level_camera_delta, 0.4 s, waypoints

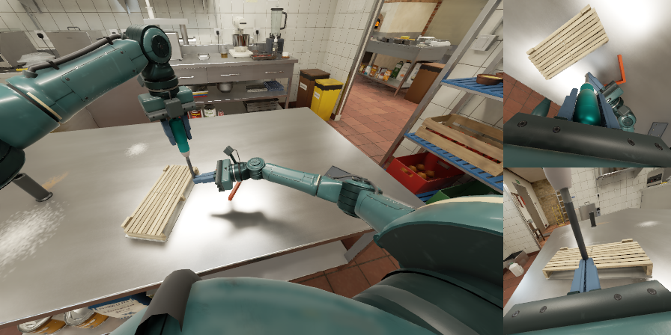R -187 420 404, -98 17 -9, -9 0 100, 1. L -198 249 402, 0 100 1, 78 -1 63, 35. Base. Head -21 42. Camera 525, 0 67 74, 100 0 0

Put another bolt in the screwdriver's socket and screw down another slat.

R500498500500500501499 L500501500499542501465 B500500500
